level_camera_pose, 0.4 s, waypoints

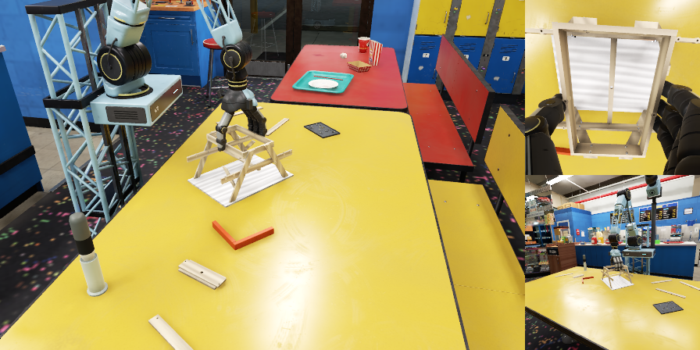R -82 570 1265, 0 100 0, 75 0 66, 127, tips 0 -78 177, 30 72 178, 0 72 178, -30 72 178. Base. Camera 729, 0 49 87, 100 1 0
R479642566500600500575500566127t500500500i500500500m500500500r500500500 B500500500

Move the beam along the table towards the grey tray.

R479639566500600500575500566112t500521502i500488502m500488501r500489501
